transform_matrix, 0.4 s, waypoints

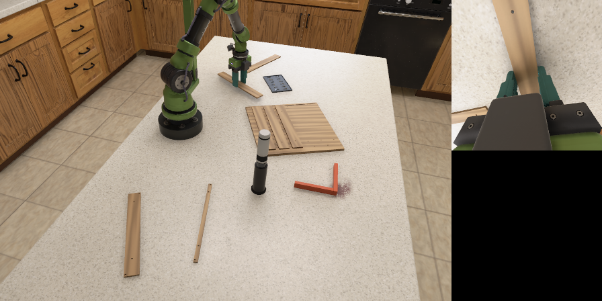R 137 357 30, 0 0 -100, -55 -84 0, 37. Camera 465 -930 772, -22 72 -66, 95 30 1
matrix: 0.837 -0.547 0.002 0.137 -0.547 -0.837 -0.002 0.357 0.002 0.001 -1.000 0.030; gripper: 0.037

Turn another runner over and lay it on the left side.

matrix: 0.939 -0.344 0.003 0.165 -0.344 -0.939 0.000 0.337 0.002 -0.001 -1.000 0.065; gripper: 0.034
